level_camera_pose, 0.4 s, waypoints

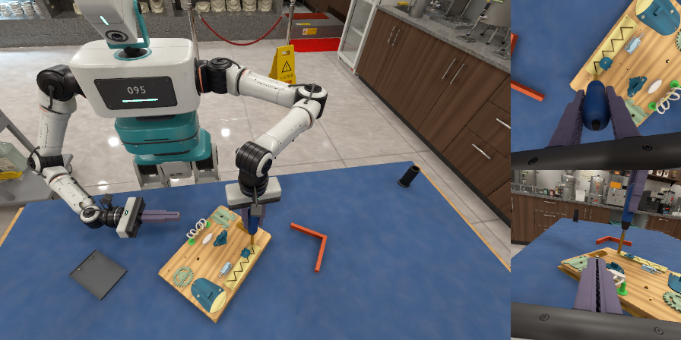R -251 681 409, 99 8 7, 7 0 -100, 2. L 7 592 340, 1 100 1, -97 1 -23, 32. Base. Camera 768, 2 73 68, 100 -2 0
R437670352599508507507500400002 L502648335501600501403501477032 B500500500

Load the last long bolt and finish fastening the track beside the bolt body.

R437670352599508507507500400000 L498641336500600500403500477023
